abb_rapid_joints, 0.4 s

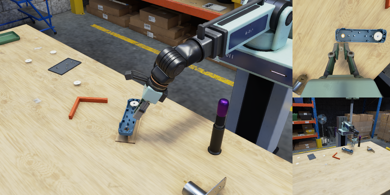R joints 7 85 18 28 -21 -67 -129, 613 -142 122, 28 -36 -89, -79 -61 0, 15. Torso joints 640. Base. Camera 1169 420 753, -59 -56 -58, -69 73 0
MoveAbsJ [6.9,85.0,18.1,28.1,-20.5,-66.9,-129.5], vmax, fine, tool0;
g_MoveTo 14.8;
Set_torso [640.0];
Set_base [0.0,0.0,0.0];

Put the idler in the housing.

MoveAbsJ [14.1,77.4,1.2,8.8,-31.5,-47.4,-128.4], vmax, fine, tool0;
g_MoveTo 9.4;
